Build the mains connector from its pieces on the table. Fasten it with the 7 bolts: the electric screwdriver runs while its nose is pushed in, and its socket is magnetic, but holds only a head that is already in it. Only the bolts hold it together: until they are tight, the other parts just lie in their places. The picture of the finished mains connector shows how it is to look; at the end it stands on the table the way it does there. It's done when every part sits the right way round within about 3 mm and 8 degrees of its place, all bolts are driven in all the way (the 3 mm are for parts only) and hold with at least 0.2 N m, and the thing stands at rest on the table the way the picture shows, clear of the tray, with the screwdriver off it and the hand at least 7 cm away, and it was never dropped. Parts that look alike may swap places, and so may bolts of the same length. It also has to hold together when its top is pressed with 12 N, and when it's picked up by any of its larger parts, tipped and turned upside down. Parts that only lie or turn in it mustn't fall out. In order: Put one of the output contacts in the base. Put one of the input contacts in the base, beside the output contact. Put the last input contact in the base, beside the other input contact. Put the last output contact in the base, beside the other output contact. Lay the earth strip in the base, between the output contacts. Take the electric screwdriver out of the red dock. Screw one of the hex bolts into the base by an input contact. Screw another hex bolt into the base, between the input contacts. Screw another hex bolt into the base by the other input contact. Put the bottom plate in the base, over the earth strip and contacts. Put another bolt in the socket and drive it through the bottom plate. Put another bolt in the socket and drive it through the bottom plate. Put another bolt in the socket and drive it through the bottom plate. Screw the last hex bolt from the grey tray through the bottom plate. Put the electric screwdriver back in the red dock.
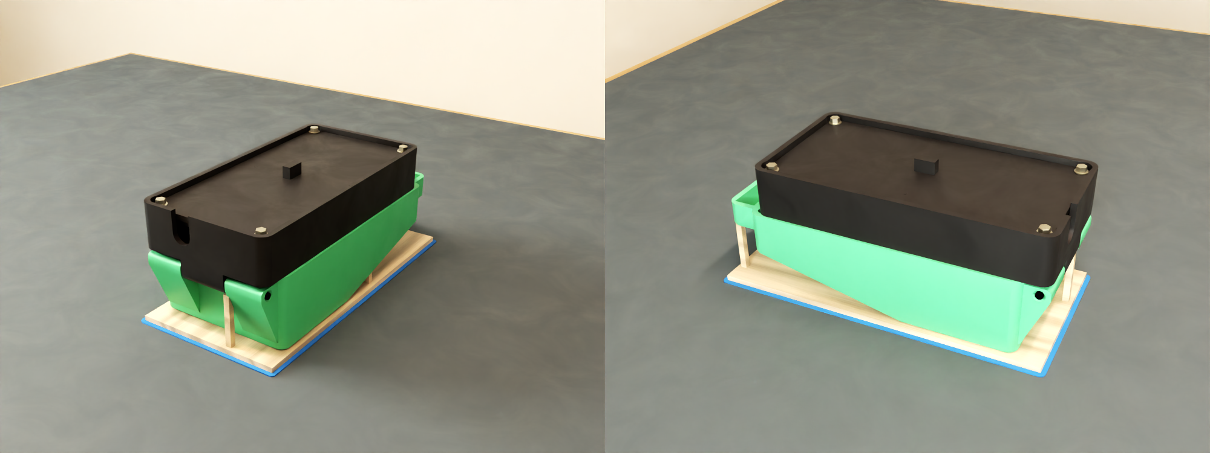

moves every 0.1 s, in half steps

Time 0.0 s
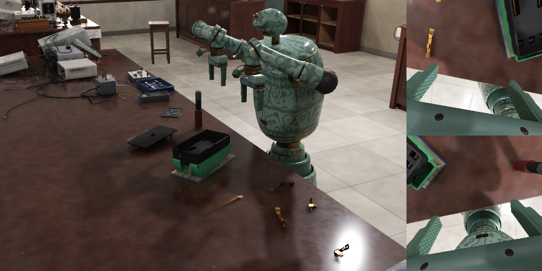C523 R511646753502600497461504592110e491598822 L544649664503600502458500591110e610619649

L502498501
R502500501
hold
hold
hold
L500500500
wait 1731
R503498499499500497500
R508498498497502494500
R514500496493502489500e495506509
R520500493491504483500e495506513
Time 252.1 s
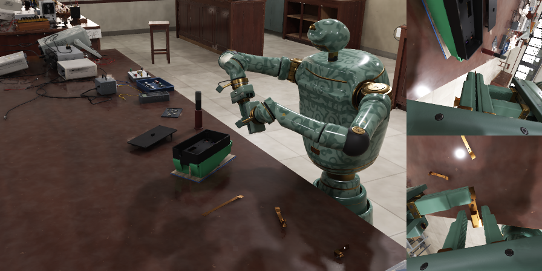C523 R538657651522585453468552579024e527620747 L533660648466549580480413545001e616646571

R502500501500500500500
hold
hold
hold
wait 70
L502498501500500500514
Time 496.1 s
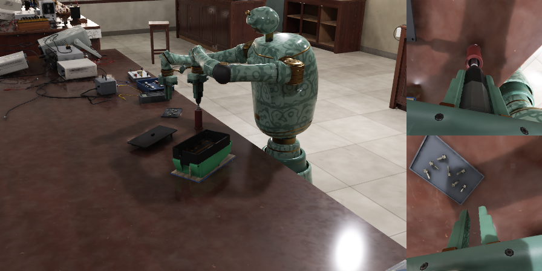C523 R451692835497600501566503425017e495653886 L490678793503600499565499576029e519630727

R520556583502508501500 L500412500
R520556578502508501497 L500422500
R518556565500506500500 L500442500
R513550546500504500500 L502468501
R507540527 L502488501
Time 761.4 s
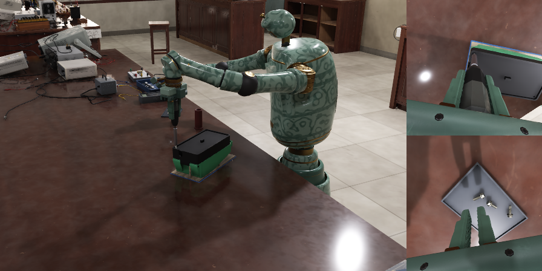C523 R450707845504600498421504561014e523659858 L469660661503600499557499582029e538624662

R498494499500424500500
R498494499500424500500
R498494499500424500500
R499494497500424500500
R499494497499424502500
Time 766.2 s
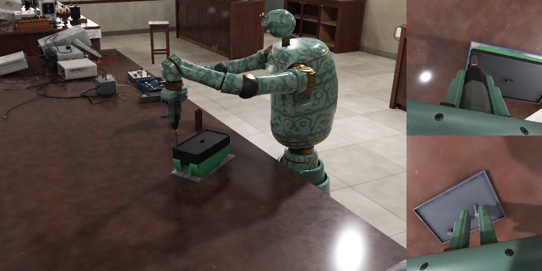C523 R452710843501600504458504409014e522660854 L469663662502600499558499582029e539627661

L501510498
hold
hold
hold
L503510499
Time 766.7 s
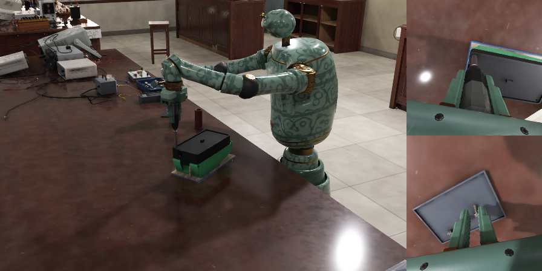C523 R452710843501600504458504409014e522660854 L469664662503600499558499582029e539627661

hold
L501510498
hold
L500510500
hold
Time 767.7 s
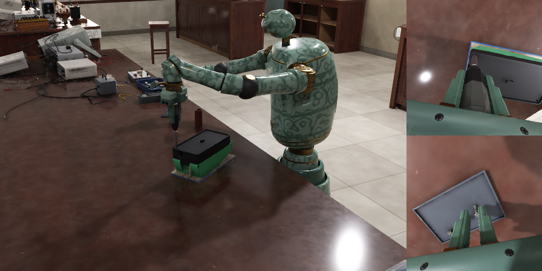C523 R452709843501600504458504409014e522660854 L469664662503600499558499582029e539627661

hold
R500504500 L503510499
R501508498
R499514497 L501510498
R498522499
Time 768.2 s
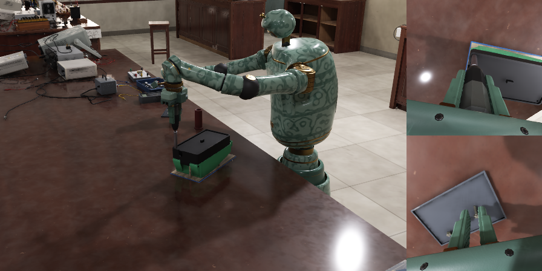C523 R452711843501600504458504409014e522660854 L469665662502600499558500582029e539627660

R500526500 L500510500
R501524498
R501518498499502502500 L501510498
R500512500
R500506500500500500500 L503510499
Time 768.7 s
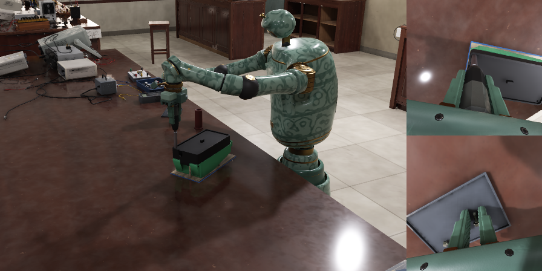C523 R452717843501600503457503410014e522662853 L469665662503600499558499582029e539628660

hold
L501512498
R498500499500500500486
hold
hold
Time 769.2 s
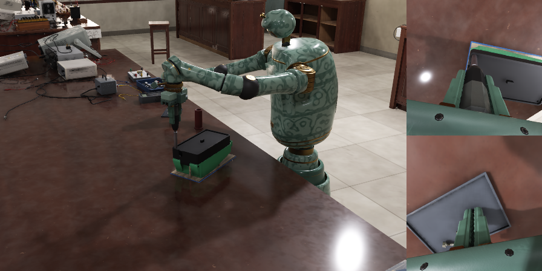C523 R452717843501600503457503410003e522662852 L469665662502600499558500582029e539628660

hold
hold
hold
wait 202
R501494498 L501506498
R501486498 L503500499
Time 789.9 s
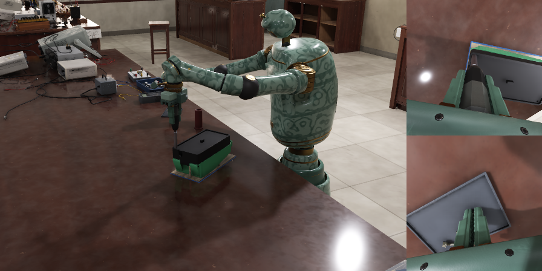C523 R452717843501600503457504410004e522662852 L469665662502600499558500582029e539628660

R505474496498496499500 L502486504
R511464488496490500500 L506470510502498501500
R525462477490476501500 L514460529506498501500
R538464466486464501500 L526458552512496500500
R546468455483454502500 L531468575513494501500
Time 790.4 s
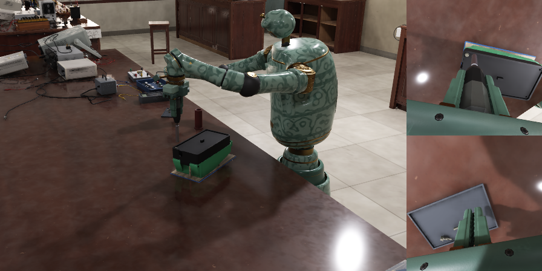C523 R456708838500600497473497404004e525663859 L472658668502600503556497583029e540624659

R550468448480448502500 L537478593516492500500
R552470449480448502500 L541482597517492498500
R552470449479448504500 L542482600519492499500
R553468447479446509500 L542484600519492499500
R553468447478448510500 L540482599519492499500
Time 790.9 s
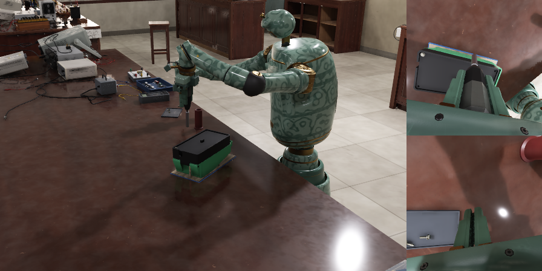C523 R469701827500598482516482403004e532667866 L481653691501599516550486585029e544622655

R552468449478448510500 L542482600519492499500e498506499
R550468448479448513500 L542482600519492499500
R549468447478450515500 L540484599520492498500
R550466448478450518500 L540480599520492498500
R553466447477450519500 L544480601517492498500
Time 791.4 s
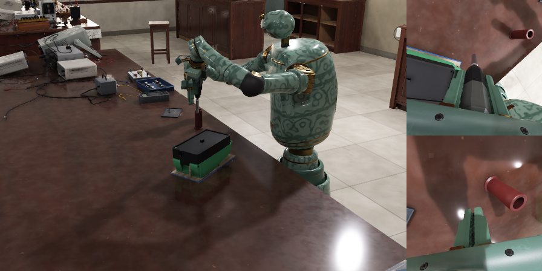C523 R483692813500592461565471430004e536672870 L492649720500594533543470585029e543623656

R553466447476452521500 L543480603517492498500
R552468449478454522500 L541480602520492498500
R550466448477454524500 L543482598520492498500
R551466446478454527500 L543484598520492498500
R551466446477456528500e513532473 L542484600520494498500
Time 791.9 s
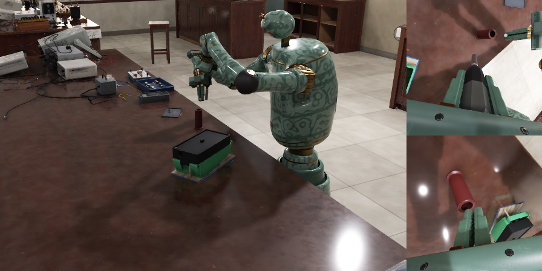C523 R495684802501584445591477467004e540679867 L502645745499589546536457583029e538622662

R549466450477458528500 L535488589517496498500e475510536
R547468453480462528500 L528496576513496498500
R537476464484472523500 L518504554510496499500
R526484475489480515500 L508506530
R515492486493488508500 L504504514
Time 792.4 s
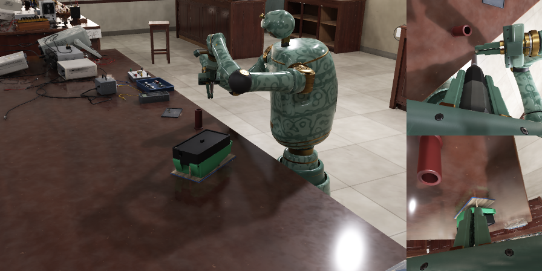C523 R507677790502573431600499502004e542685861 L509645765498583556532448579029e533624669

hold
R502498501 L502498501
hold
hold
hold
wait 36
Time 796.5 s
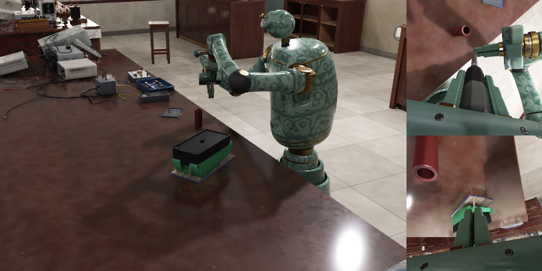C523 R507677790503572431600500504004e542686861 L509645765498583556532447579029e533625669

L501502505500506504500
L501510510500516512500
L502514513500520516500
L502514513498520515500
L501510510499512511500
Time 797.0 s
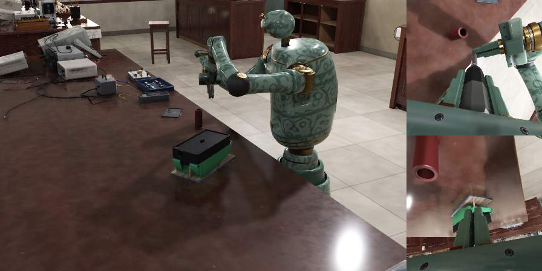C523 R507677790503572431600500504004e542686861 L509648768497583556545451574029e532628671

L500506507500506504500
L501504503500524516500
L502502501497548533500
L503502499496564544500
L503502499497566546500
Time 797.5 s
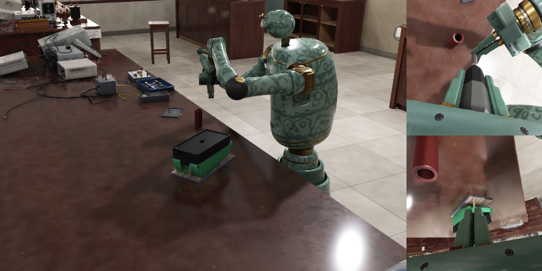C523 R507677790503572431600500504004e542686861 L509650769497583556578467554029e531633673

L502500501500522516500
L503498502502466476500
L504496505502434455500e502474497
L502496504504432452500
L499498502503478483500
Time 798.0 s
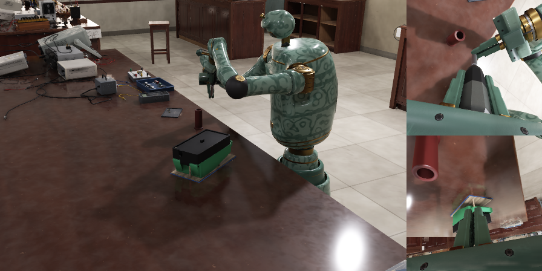C523 R507677790503572430600500504004e542686861 L509650769496583556556456570029e531630673

L499498497499534522500
L501498498498562545500
L503500499498564545500
L502500501497544530500
L502498501
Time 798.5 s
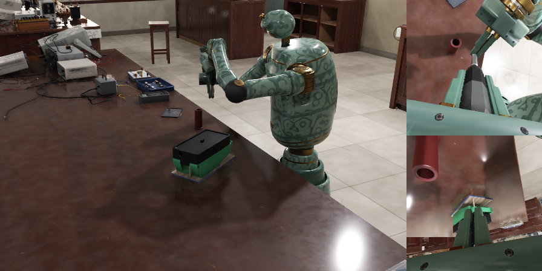C523 R507677790503572431600500504004e542686861 L509651769496583555589478540029e530636674

hold
hold
hold
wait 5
R501498498500500500514
R501498498500500500512
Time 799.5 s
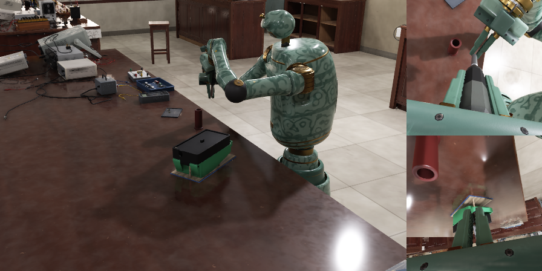C523 R507677790503572431600500504017e542686860 L509651769496583555590479539029e530635674

R502500501
R502500501
hold
hold
R502498501 L501496498
R501496503 L502494497
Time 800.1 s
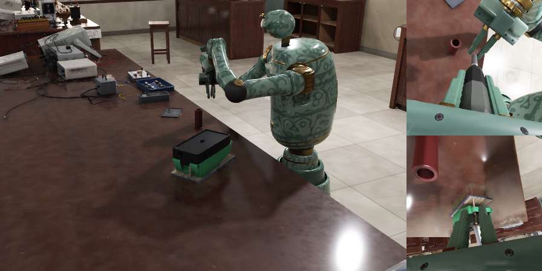C523 R507677790503572431600500504016e542686861 L509650769496583555590479539029e530635674

R500490507 L502490492499500502500
R501480519 L504482484493500500500
R501474523 L506480469482502499500
R500476521 L509486452467502497500
R500482516 L512494431458502497500
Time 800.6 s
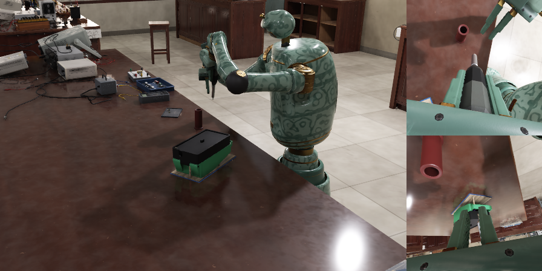C523 R507672794503572431600500504016e541682865 L510648762497590543590483541029e531626673

R500490509 L516502412455502498500
L517504397458502497500
L519504391464502498500
L521504390471502498500e541480448
Re501504494 L522504393479500497500
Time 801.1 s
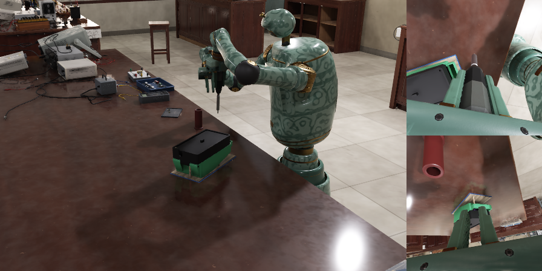C523 R506671795503572430600500504016e542680866 L514649735500600510590496542029e540614663

L522504393485500498500
L521506390488500498500
L522500393492500498500
R504498500 L526502398494502499500
L521504406494502499500
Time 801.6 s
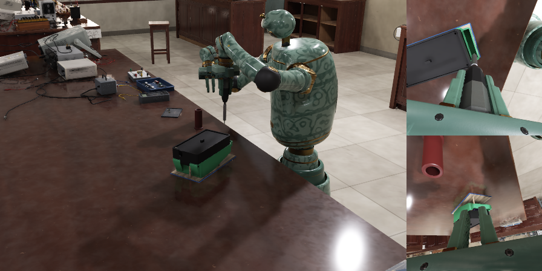C523 R507671795503572430600500504016e541681865 L521650703501600500591499542029e556616646

L514508427
L511508453
L506506478
L501502494
L500500500
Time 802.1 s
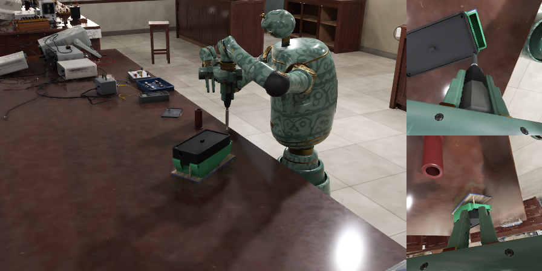C523 R507671795503572431600500504016e541681865 L522652695501600499591499542029e564619640

hold
L503498499
hold
hold
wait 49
L504504505495500504500
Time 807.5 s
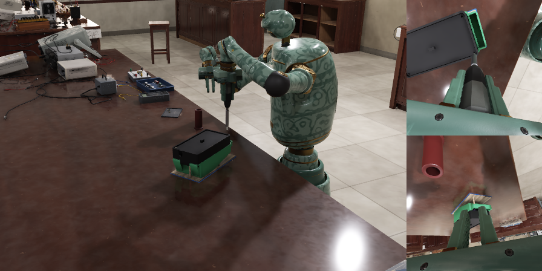C523 R507671795503572431600500504016e541681865 L523653695501600498591500542029e564619640

L510516510491500508500
L514526515487500511500
L515528513489500512500
L511522509493500508500
L507512504
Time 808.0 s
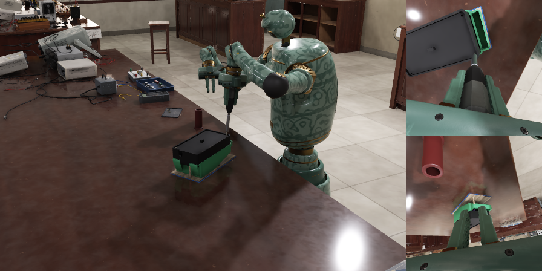C523 R507671795503572431600500504016e541681865 L525659697493599489590511542029e563620640

L503504502
L505500503
L500498500502500497500
L491498492508500491500
L485498487511500488500
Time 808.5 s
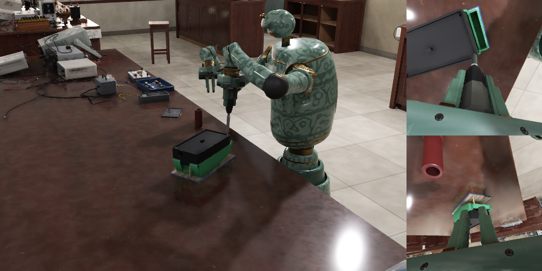C523 R507671795503572431600500504016e541681865 L524660697497600493591505542029e563621640

L487500486510500490500
L492500491506500494500
L496500495
L499500497500500500500
hold
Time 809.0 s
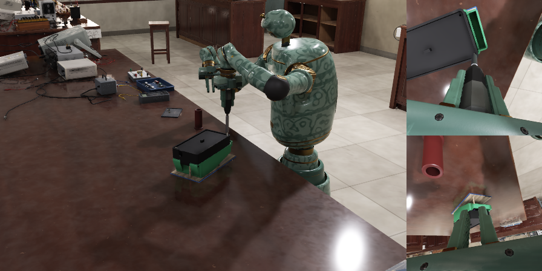C523 R507671795503572431600500504016e541681865 L523660695502600498591499542029e564622639

hold
hold
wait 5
L503498502496500502500
L508494507493500508500
L513492510489500512500
